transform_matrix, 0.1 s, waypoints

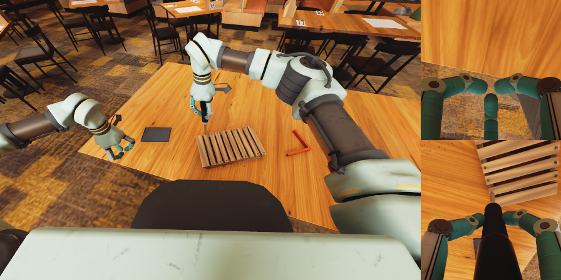R 546 40 189, 0 0 -100, -87 50 0, 22, tips 0 -17 146, 20 13 146, -14 8 146. L 404 381 90, 0 0 -100, 47 -88 0, 11, tips 0 14 132, 12 -7 132, -12 -7 132. Base. Camera 100 4 608, 58 1 -81, 2 -100 0
right matrix: -0.499 -0.867 0.003 0.546 -0.867 0.499 -0.002 0.040 0.000 -0.004 -1.000 0.189; gripper: 0.022; thumb: 0.000 -0.017 0.146; index: 0.020 0.013 0.146; middle: -0.014 0.008 0.146
left matrix: 0.883 0.468 0.001 0.404 0.468 -0.883 -0.001 0.381 0.000 0.001 -1.000 0.090; gripper: 0.011; thumb: 0.000 0.014 0.132; index: 0.012 -0.007 0.132; middle: -0.012 -0.007 0.132
base: 0.000 0.000 0.000

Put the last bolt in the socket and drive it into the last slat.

right matrix: -0.499 -0.867 0.003 0.545 -0.867 0.499 -0.002 0.040 0.000 -0.003 -1.000 0.186; gripper: 0.008; thumb: 0.002 -0.001 0.137; index: -0.007 -0.003 0.128; middle: 0.009 0.000 0.132
left matrix: 0.883 0.468 0.001 0.403 0.468 -0.883 -0.001 0.381 0.000 0.001 -1.000 0.090; thumb: 0.000 0.013 0.132; index: 0.011 -0.007 0.132; middle: -0.011 -0.006 0.133
